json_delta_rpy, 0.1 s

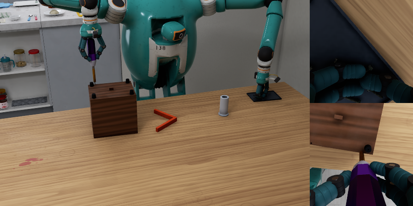R 325 -394 1073, -1 -1 -100, 16 -99 1, 21, tips 0 -18 145, 12 19 146, -12 20 146. L 321 427 761, 0 0 -100, 65 -76 0, 0, tips 0 7 128, 12 -4 130, -12 -4 130. Base. Camera 1937 -558 1650, -86 23 -45, 26 96 -1

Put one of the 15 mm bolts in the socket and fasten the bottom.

{"right": {"grip": 0.05}}
